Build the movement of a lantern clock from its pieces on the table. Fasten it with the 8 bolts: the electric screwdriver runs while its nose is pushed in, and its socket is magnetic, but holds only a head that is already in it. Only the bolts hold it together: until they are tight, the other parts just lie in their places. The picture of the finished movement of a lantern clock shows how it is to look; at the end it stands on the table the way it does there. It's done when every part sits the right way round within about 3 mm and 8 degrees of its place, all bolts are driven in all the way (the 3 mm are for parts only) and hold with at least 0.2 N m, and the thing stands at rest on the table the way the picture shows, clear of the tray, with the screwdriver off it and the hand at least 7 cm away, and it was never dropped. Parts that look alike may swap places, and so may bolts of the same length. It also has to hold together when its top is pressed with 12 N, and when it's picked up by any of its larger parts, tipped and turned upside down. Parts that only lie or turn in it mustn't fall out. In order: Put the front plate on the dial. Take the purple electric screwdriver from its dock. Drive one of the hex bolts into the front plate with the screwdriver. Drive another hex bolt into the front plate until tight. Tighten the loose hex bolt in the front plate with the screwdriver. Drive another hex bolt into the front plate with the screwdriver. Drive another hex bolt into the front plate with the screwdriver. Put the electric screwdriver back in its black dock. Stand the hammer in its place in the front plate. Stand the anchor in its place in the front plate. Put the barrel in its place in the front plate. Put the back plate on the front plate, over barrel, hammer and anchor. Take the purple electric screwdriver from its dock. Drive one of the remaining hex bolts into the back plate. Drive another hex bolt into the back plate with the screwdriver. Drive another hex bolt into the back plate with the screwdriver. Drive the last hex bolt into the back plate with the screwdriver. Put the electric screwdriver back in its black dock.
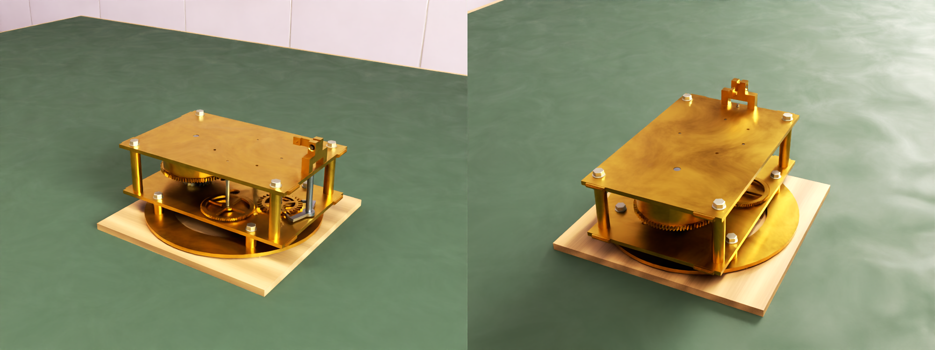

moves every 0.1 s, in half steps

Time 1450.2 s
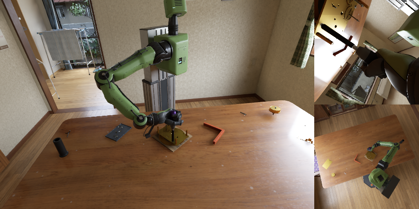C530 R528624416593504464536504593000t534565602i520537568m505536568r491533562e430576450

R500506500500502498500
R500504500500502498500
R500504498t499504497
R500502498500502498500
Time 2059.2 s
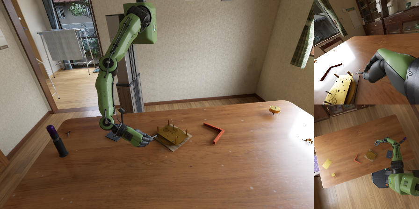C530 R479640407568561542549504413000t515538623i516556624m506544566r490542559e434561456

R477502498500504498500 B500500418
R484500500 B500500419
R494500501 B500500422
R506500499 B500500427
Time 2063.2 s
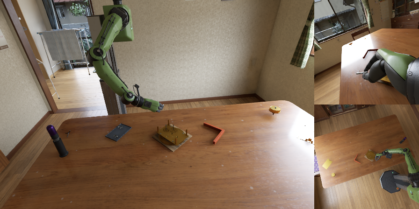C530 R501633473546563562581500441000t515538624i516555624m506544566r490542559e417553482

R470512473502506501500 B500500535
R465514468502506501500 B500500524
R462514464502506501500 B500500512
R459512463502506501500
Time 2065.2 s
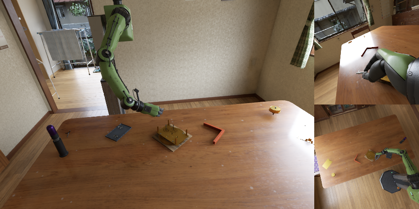C530 R498638467545562564581503441000t515538624i516556624m506544566r490542559e424556485

hold
Rt501503499
hold
hold
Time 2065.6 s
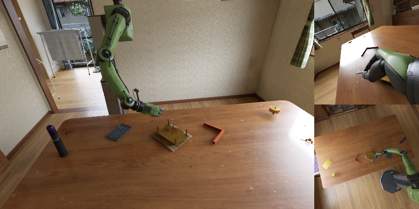C530 R498638467545562564581503441000t515538624i516556624m506544566r490542559e424556485

hold
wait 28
R500500500498500500500
R502500500496498501500
R505498497490496501500
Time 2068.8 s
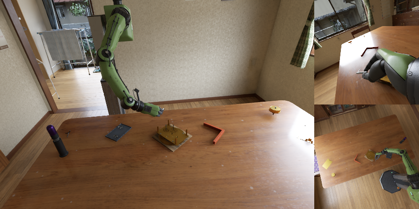C530 R498638467544564563581502442000t515538624i516556624m506544566r490542559e424556484

R506498492484492500500
R509496487477490500500
R512496482471488501500
R516496481468486502500
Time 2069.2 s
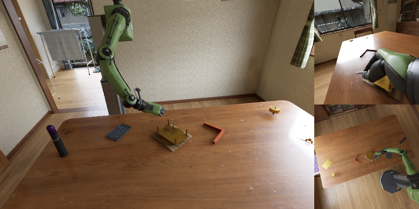C530 R500638464539574554586492449000t515538624i516556624m506544566r490542559e426554483

R514498482466486503500
R513496480466484503500
R513496480465484501500
R515496480465484501500
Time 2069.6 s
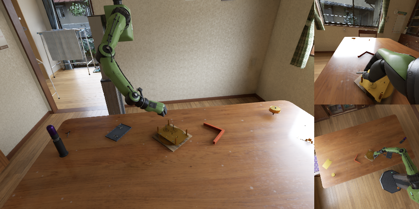C530 R502638459533586538591482462000t515538624i516556624m506544566r490542559e427550480

R518496481466486503500
R516496481466486503500
R514496482466484503500t500504499
R513496480466484503500
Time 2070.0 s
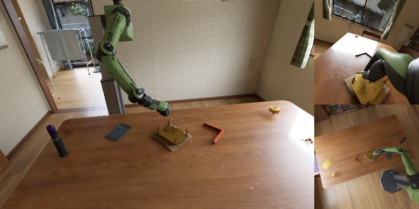C530 R505638454528594519595476478000t515538624i516556624m506544566r490542559e429548479

R511498479466486505500
R512498481466484505500
R512496482466484505500
R512498481466484505500
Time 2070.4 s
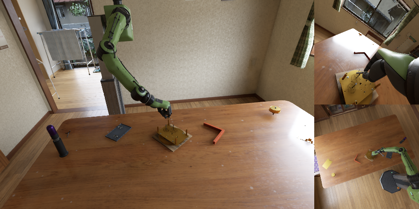C530 R508637448524597498597476495000t515539624i516556624m506544566r490542559e431546478

R510500481464486505500
R508502483465486507500
R506502484465486507500
R502504485467486508500
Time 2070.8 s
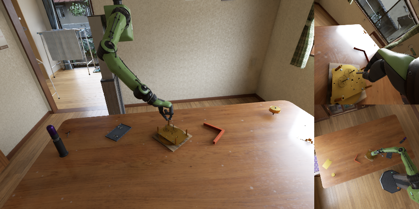C530 R509638444521595475598482511000t515539624i516556624m506544566r490542559e432545477

R498506486467486508500
R497508488468486510500
R498508490470488510500
R496506491475490508500
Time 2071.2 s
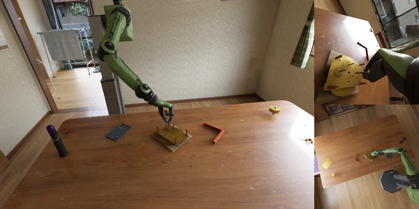C530 R508639440517588456597492523000t515539624i516556624m506544566r490542559e432546478

R496506493481492507500
R497504495485494506500
R498502499491496504500i500497500
R500500500
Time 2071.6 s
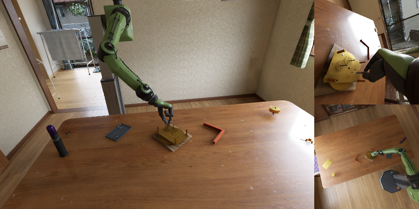C530 R507640439516584449596498527000t515539624i516556625m506544566r490542559e431547478

R500500500498500500500
Rt501504499i501495499
hold
hold
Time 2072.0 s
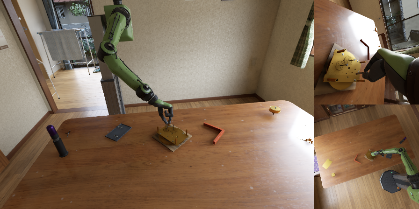C530 R507640439516584448596498527000t515539624i516556626m506544566r490542559e431547478

Rt501505498
Ri500495498
hold
Rt500505499
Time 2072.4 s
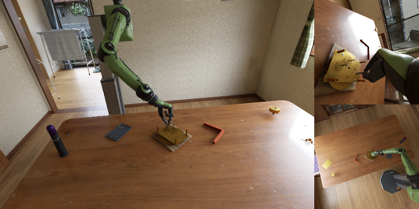C530 R507640439516584448596498527000t515539623i516555625m506544566r490542559e431547478

R500504500
R500512500e500512500
R500516500
hold
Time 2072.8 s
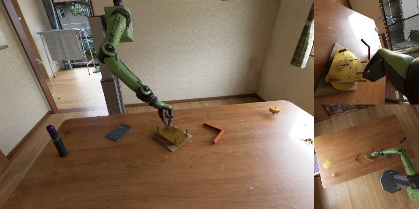C530 R507642439516584448596498527000t515539624i516555625m506544566r490542559e431550479

hold
hold
hold
hold
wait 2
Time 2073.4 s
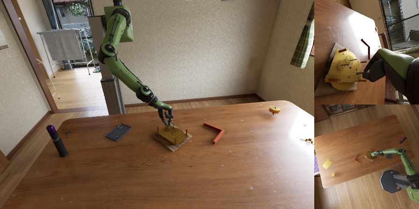C530 R507642439516584448596498527000t515539624i516555625m506544566r490542559e431550479

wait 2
Rt501504499i501496499
Ri501497499m500500501
Rt501503499r500500501
Ri500497499m500500502
Rr500500502
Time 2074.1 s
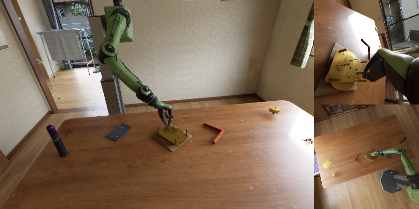C530 R507642439516584448596498527000t515538624i517556625m506544567r490542560e431550479

Rm500500502
Rt500502499
Ri500497499r500499501
hold
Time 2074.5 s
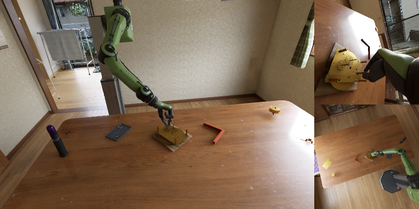C530 R507642439516584448596498527000t515538624i516556625m506544569r490541561e431550479

Rm500500501
hold
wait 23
Rt500502500
hold
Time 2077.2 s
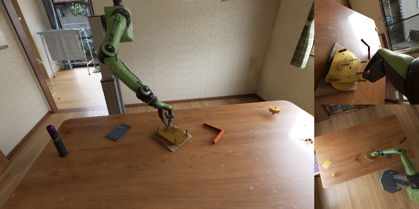C530 R507642439516584448596498527000t515538624i516556625m506544570r490541562e431550479

hold
Rt500503499
hold
hold
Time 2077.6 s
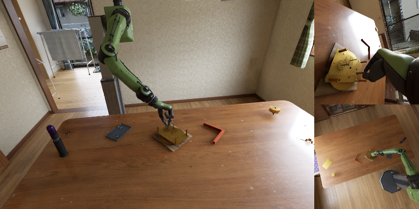C530 R507642439516584448596498527000t515538624i516556625m506544570r490541562e431550479

hold
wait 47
R500502500
R502506500501498498500
R501512498503496495500
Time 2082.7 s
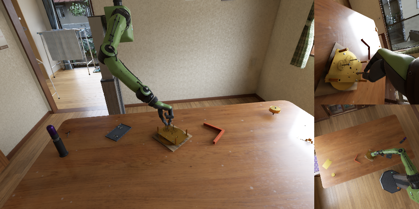C530 R508642439517584448596497527000t515538624i516556625m506544570r490541562e431551479

R499516496504494491500
R499522496501494489500
R498528499499498490500
R497534503496500493500
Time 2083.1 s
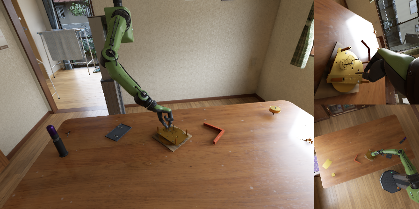C530 R508647438524584451595491531000t515538624i516556625m506544570r490541562e431558482

R497530503497502495500
R499524502497502497500
R500514502
R500506502
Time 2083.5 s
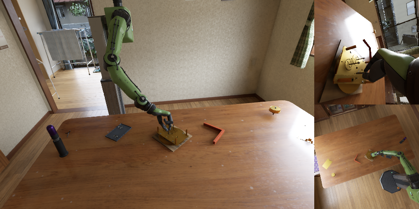C530 R507652438526582449595489530000t515538624i516556625m506544570r490541562e432564486

hold
hold
R500500500
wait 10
Rt500502500
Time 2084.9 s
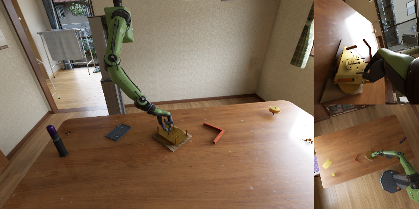C530 R507652438526582449595489530000t515538624i516556625m506544570r490541562e432564486

hold
hold
hold
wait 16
Rt501503499
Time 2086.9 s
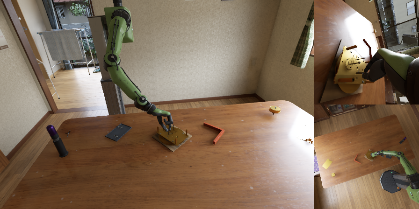C530 R507652438526582449595489530000t515538625i516556625m506544570r490541562e432564486

hold
hold
hold
hold
Rt500502499
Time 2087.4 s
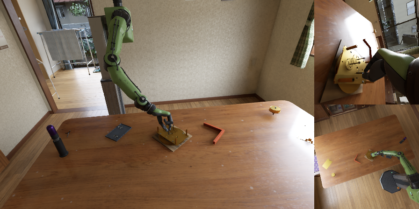C530 R507652438526582449595489530000t515538624i516556625m506544570r490541562e432564486

hold
hold
hold
hold
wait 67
